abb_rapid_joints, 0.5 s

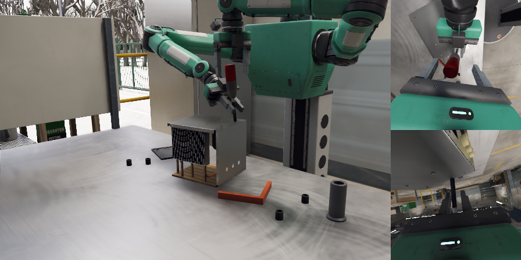R joints 99 27 -113 116 -126 13 -138, 499 109 231, 15 85 -50, -98 20 5, 24. L joints 110 33 -91 109 -71 94 147, 505 97 352, -1 -1 -100, -94 33 0, 86. Torso joints 615. Camera 1344 864 438, -64 -73 -24, -75 67 -3
T_ROB_R: MoveAbsJ [99.4,26.8,-112.9,116.4,-126.0,12.6,-138.2], vmax, fine, tool0;
T_ROB_R: g_MoveTo 23.9;
T_ROB_L: MoveAbsJ [109.5,33.2,-90.7,109.2,-71.2,93.8,147.1], vmax, fine, tool0;
T_ROB_L: g_MoveTo 86.1;
Set_torso [615.1];

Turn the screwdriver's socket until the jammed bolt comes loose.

T_ROB_R: MoveAbsJ [80.1,27.3,-93.3,123.9,-150.3,46.7,-117.0], vmax, fine, tool0;
T_ROB_L: MoveAbsJ [109.6,33.2,-90.7,109.1,-71.1,93.9,147.1], vmax, fine, tool0;
